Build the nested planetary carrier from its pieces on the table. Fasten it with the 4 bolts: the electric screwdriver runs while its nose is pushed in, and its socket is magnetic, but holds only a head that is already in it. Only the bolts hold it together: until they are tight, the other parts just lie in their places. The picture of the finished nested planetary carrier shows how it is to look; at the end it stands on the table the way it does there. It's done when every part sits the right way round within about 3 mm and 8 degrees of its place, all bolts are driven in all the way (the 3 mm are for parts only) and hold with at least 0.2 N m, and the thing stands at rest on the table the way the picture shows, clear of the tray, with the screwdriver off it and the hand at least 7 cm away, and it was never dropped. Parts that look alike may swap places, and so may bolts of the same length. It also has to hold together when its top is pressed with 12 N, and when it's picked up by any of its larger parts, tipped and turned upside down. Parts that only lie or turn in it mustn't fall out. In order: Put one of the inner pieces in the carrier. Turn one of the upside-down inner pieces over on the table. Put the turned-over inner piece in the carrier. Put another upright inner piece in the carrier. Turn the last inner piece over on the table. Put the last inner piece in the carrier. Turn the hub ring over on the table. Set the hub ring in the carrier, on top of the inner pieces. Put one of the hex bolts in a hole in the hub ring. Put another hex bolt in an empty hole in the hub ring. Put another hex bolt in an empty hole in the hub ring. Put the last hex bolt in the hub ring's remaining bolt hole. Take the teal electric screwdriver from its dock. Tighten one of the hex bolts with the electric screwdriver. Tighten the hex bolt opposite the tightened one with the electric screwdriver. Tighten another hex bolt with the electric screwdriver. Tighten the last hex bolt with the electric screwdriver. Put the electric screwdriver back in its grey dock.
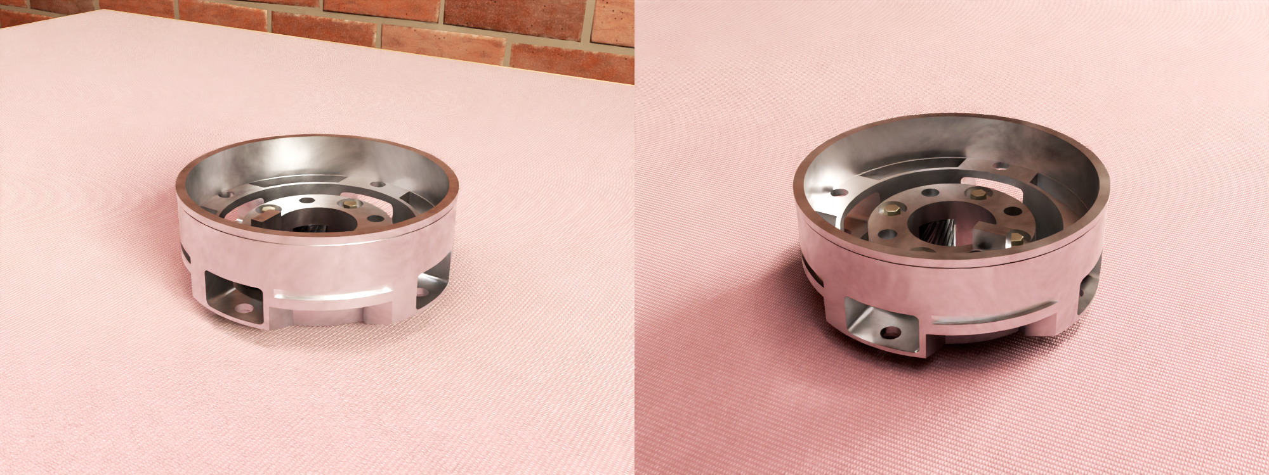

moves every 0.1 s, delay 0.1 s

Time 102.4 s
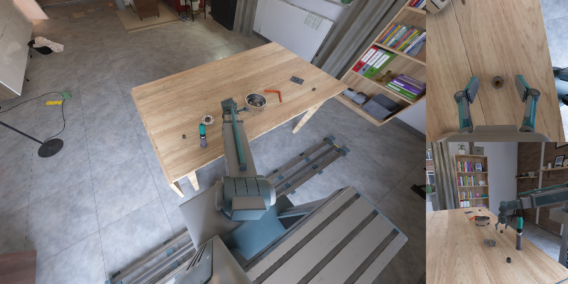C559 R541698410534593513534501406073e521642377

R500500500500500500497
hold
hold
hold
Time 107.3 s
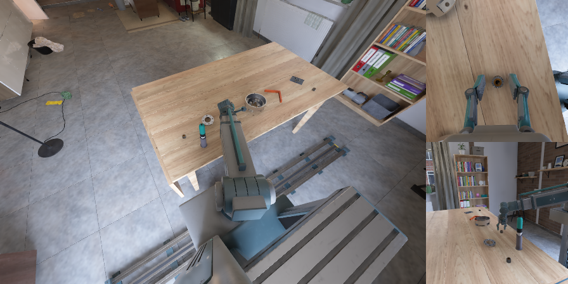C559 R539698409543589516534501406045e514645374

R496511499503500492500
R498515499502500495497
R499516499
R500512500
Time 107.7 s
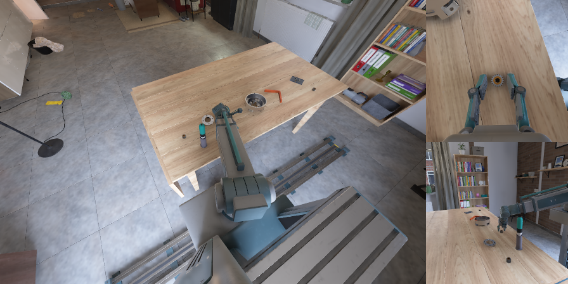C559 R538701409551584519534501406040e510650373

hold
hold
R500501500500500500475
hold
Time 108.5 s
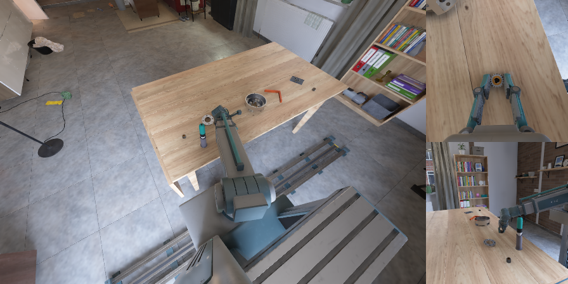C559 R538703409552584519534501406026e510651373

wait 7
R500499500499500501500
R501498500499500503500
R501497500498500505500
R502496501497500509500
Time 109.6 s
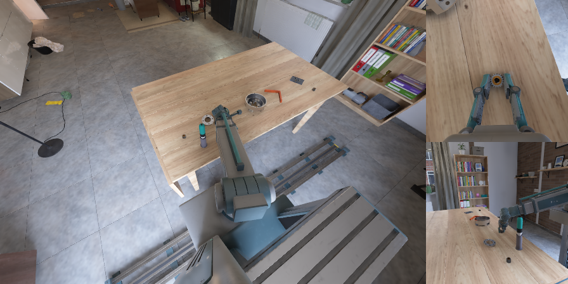C559 R538703409549585518534500406026e511650373

R502496501496500513500
R502496501494500517500
R502496501494500520500
R502496500493500522500
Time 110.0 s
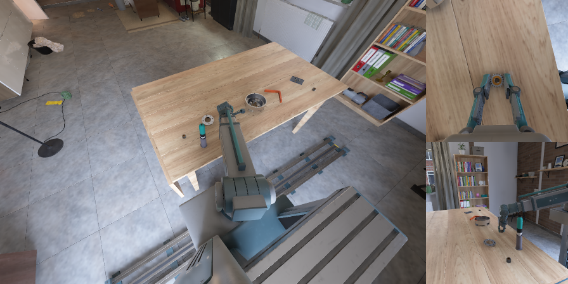C559 R539702409535593513533501406026e519646376

R502496501493500523500
R502497501493500523500
R503498501492500523500
R503498501492500523500
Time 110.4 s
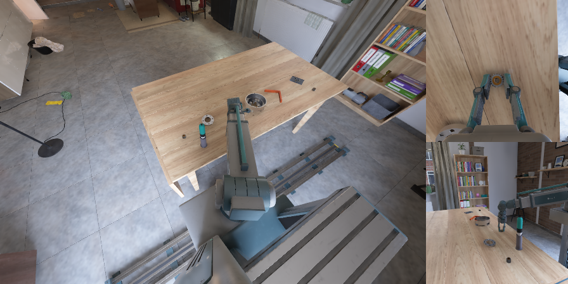C559 R540701410510599505533502406026e530642380

R503499501492500523500
R502500501493500523500
R502500501493500523500
R502500501493500524500
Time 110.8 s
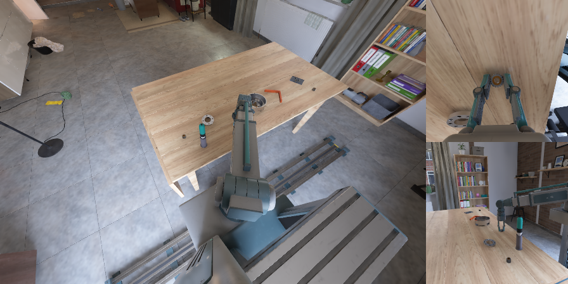C559 R541702410485599497532502405026e543642385

R503501502492500524500
R503501502492500524500
R503501502492500523500
R503501501493500523500
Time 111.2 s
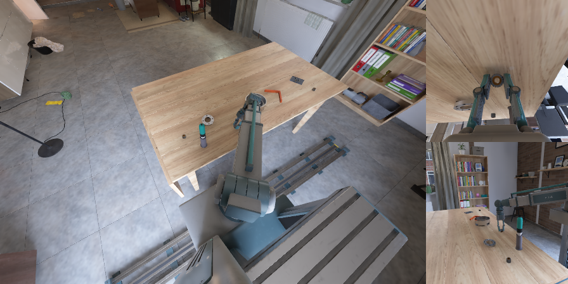C559 R542703410459591489532503405026e556646391

R503501501493500523500
R502502501493500523500
R502503501493500523500
R501503501492500523500
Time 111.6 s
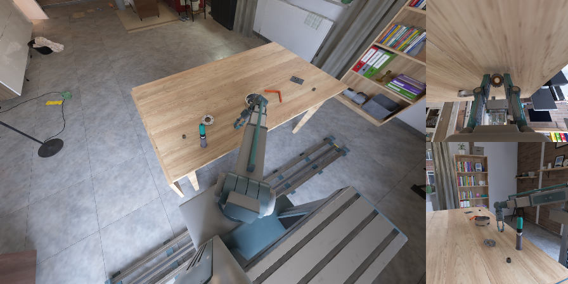C559 R543704411438576483531504405026e567654396

R502504500493500522500
R501505500494499519500
R501505500495500515500
R501504500496500510500
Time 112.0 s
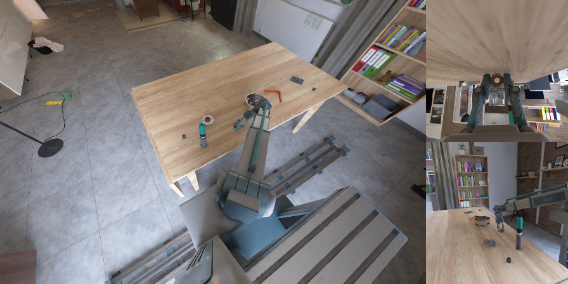C559 R543706411423560478530504405026e575663399

R501503500498500507514
R500502500499500503510
R500501500
hold
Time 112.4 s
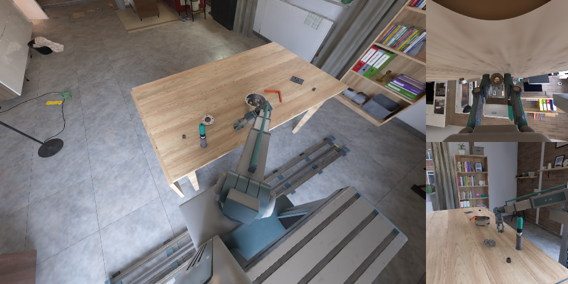C559 R543707411420555477530503405037e577666400

hold
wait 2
R500500500501500498500
R499499500502500495500
R499498500503500491500
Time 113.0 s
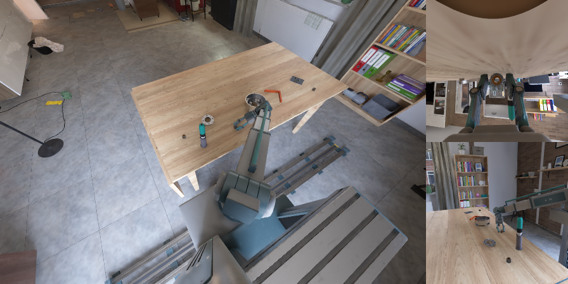C559 R543707411421556477530504405037e577665400

R498497499504500487500
R498496499505500483500
R497496498506500480500
R498496498507500478500
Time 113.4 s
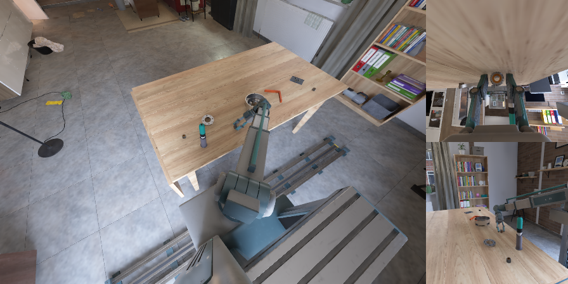C559 R543705411431570480530503405037e571658397

R498496499508500477500
R498496499508500477500
R498497499508500477500
R497498499508500477500
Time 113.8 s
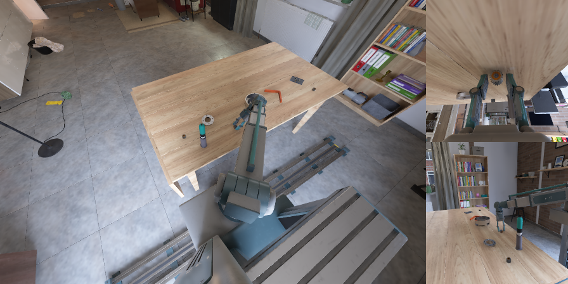C559 R542703410451586487531503405037e560649392

R497499499508500476500
R497499499508500476500
R497499499508500477500
R497499499508500477500
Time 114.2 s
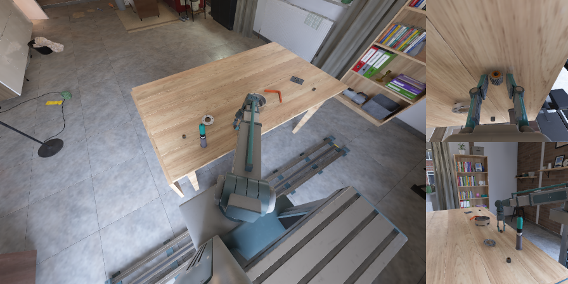C559 R541703410475597494532503405037e547644387

R497500500508500477500
R497500500508500477500
R497501499507500477500
R497501498507500477500
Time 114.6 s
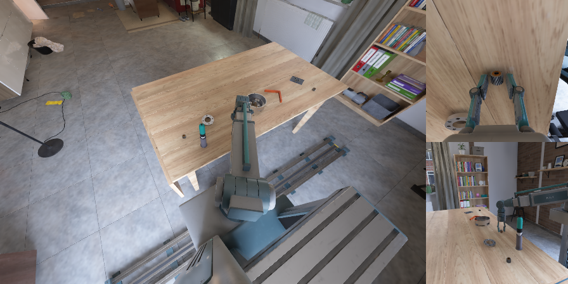C559 R540702410501600502533502406037e534642382

R497502498508500476500
R497502499508500476500
R498502499508500477500
R498502500508499477500
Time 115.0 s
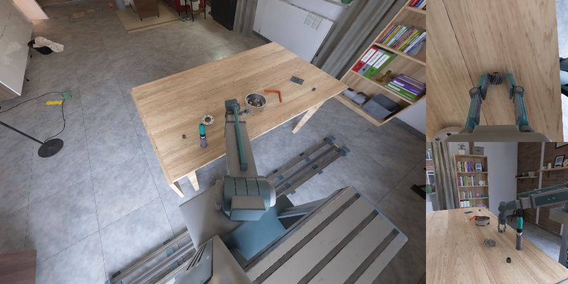C559 R538703409527596510533501406037e522645377

R498502499507499479500
R497502500506499481500
R498502500505500485500
R498502500504500490500
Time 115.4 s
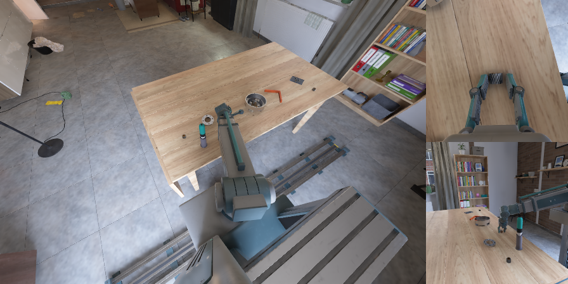C559 R537703409546587517534500406037e512649373

R499501500503500494500
hold
hold
hold
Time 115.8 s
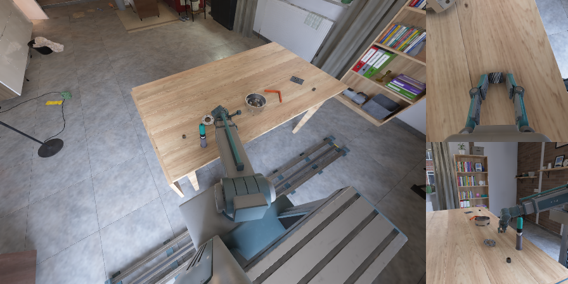C559 R537703409551584519534501406037e510651372

R500500500500500500479
hold
hold
hold
hold
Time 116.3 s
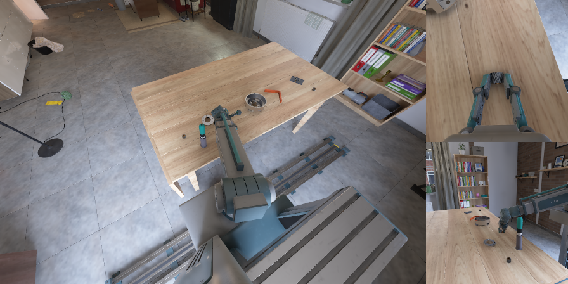C559 R537703409551584519534501406027e510651372

hold
hold
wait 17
R500500500499500501500
R501499500499500502500
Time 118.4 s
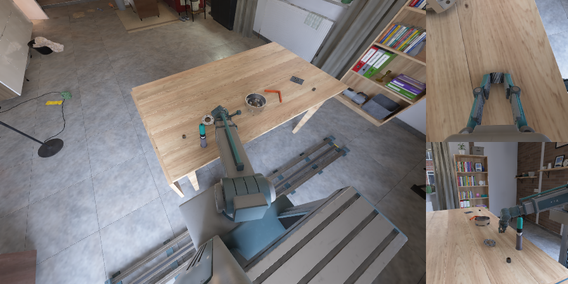C559 R537703409551584519534501406027e510651372

R501497500498500506500
R502496500497500510500
R503495501495500514500
R503496501494500518500
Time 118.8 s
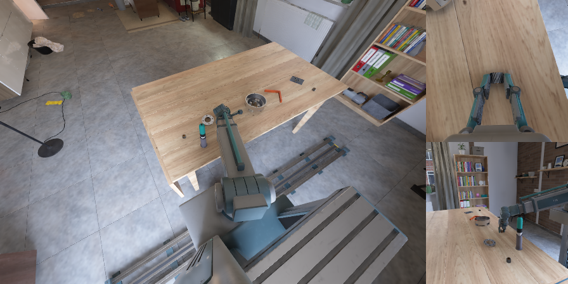C559 R538702409543589516534501406027e514648374

R502496502493500521500
R501497501493500522500
R501496501492500523500
R502496501492500523500
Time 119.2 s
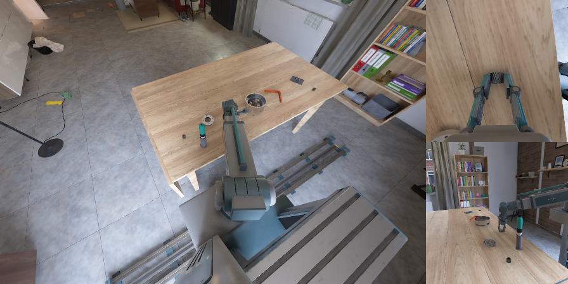C559 R538702409521597509533501406027e524643378

R502497501492500523500
R503498501493500523500
R502499501493500523500
R502499500493500524500
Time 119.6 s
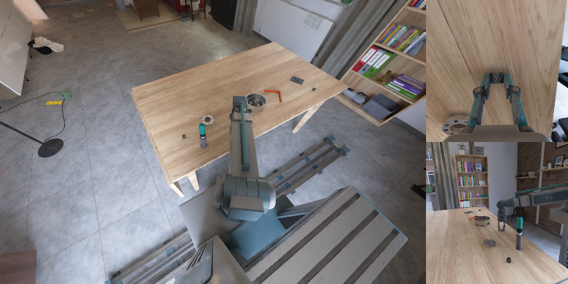C559 R540701409496600501533502406027e537641383

R502499500492500524500
R502500500492500524500
R502501501492500523500
R502501501492500523500
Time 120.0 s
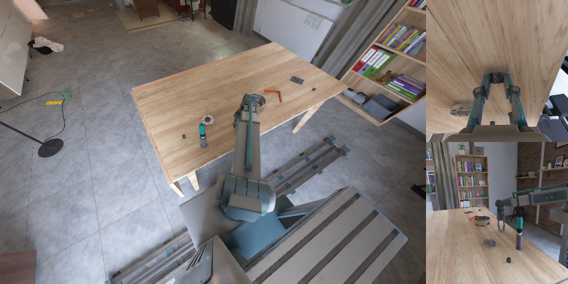C559 R540702410470595492532503405027e550644388

R503501501493500523500
R503501502493500523500
R503501502493500523500
R503503501492500523500
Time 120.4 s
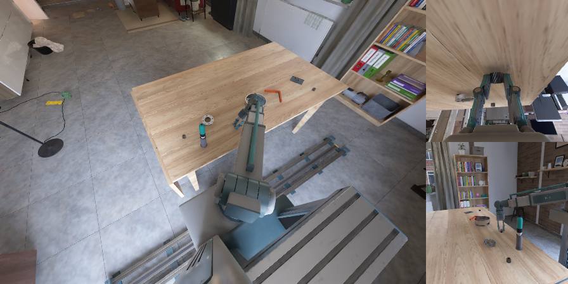C559 R541703410447583485531503405027e562650393

R503503501492500523500
R503503501492500523500
R503503501493500521500
R502504501494500518500
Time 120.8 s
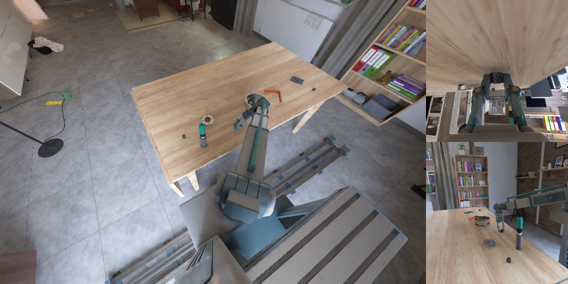C559 R542705410428566479530503405027e572659398

R502504501496500514500
R501504500497500510515
R501503500498500506509
R500502500
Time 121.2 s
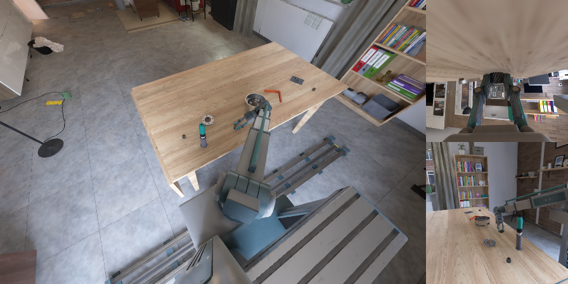C559 R543706410420555477530503405029e577666400

hold
R500500500500500500500
R500500500501500498500
R500500500501500497500
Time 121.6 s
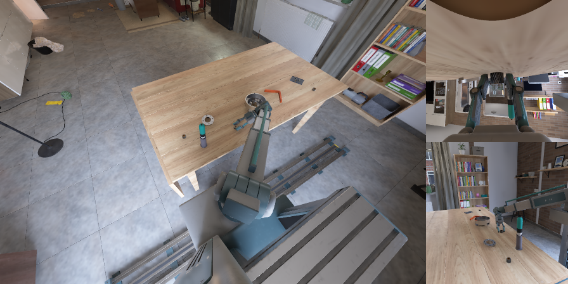C559 R543706410419554477530503405036e577666400

R500499500502500494500
R499498500503500491500
R499497500505500486500
R499496500506500483500
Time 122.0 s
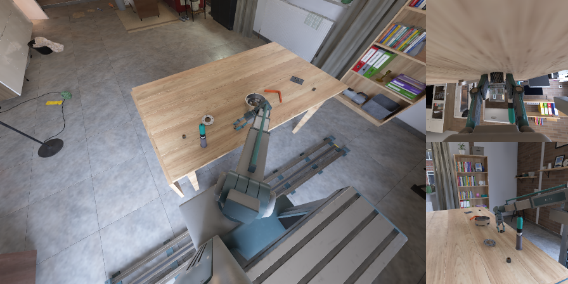C559 R542706411425562478530503405036e574662399

R500496500507500480500
R500496500507500479500
R499496500507500478500
R499497499507500478500
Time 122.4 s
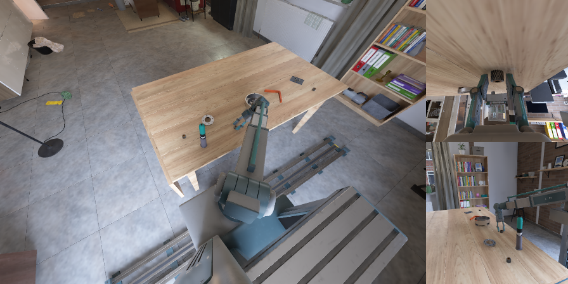C559 R542704411441579483531503405036e566653395

R498497499507500477500
R498498499508500477500
R498499499508500477500
R498499499508500478500
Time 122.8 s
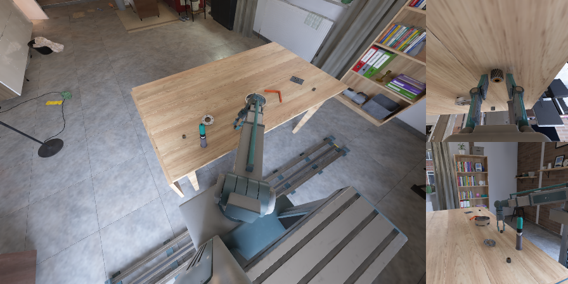C559 R542703410462592490532503405036e554646390

R498498500507500478500
R498498500507500479500
R498499500507500481500
R498500499506500483500
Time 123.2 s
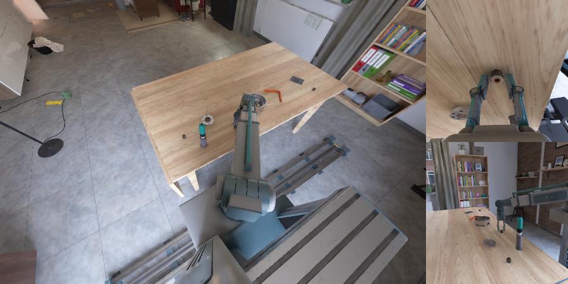C559 R541702410485599497533502406036e543642385

R498500499504500487500
R499500499503500491500
hold
hold
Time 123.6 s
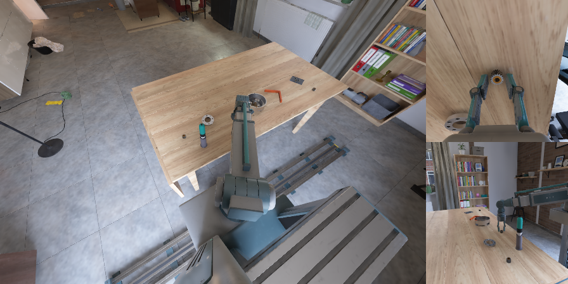C559 R540702410497600501533502406036e537642383

hold
R499500500500500499479
hold
R499500500500500500500
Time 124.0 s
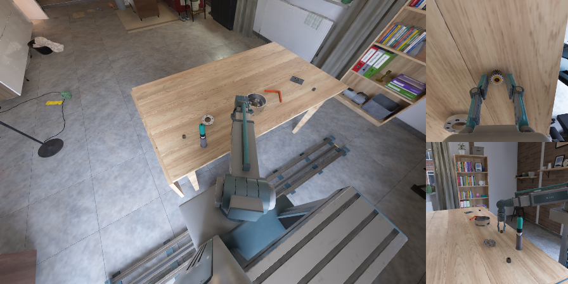C559 R540702410498600501533502406036e536642382

R500500500
hold
hold
hold
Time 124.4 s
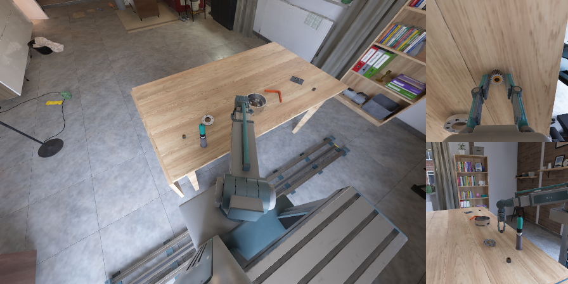C559 R540701410498600501533502406027e536641382

hold
hold
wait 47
R500498500
R500494500
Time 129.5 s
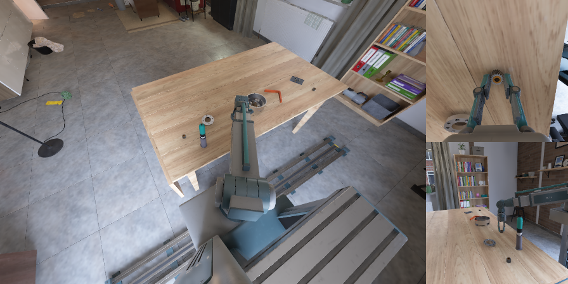C559 R540702410498600502533502406026e536641382

R500486501
R501474503
R505464508
R512458518
